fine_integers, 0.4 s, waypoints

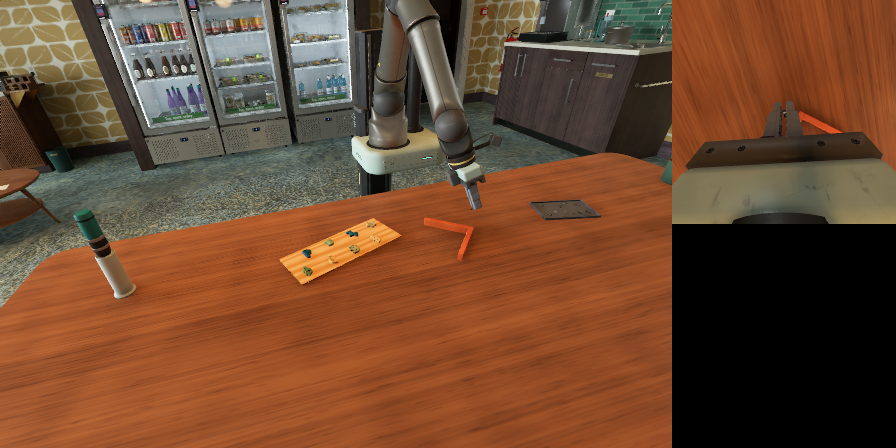R 531 65 73, 18 32 -93, 97 -19 13, 6. Base. Camera 1220 -443 522, -84 15 -53, 22 97 -8
53068,6544,7286,-22604,-19122,-5363,606,0,0,0

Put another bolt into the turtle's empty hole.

53470,-8009,7385,-24678,-13733,-8836,348,0,-10,0
